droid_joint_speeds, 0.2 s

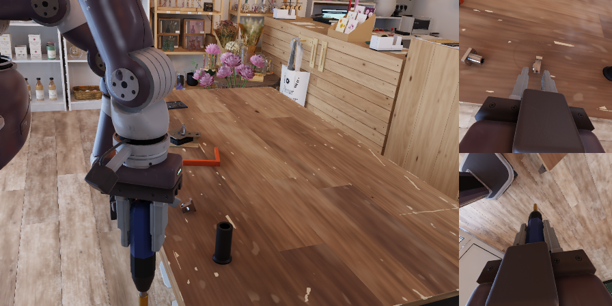R joints 42 13 30 111 1 26 -102, 300 -404 1071, 0 0 -100, 86 -50 0, 33. L joints -14 75 45 72 12 -67 3, 485 126 807, 81 0 -58, -1 -100 0, 30. Torso joints 857. Base. Camera 205 -903 1426, 36 84 -40, 93 -36 7

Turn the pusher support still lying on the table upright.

[0.00, 0.00, 0.00, 0.00, 0.00, 0.00, 0.00, 0.76, -0.04, 0.25, -0.12, -0.26, 0.08, 0.08, 0.00, 0.68, 0.000, 0.000, 0.000, 0.00]
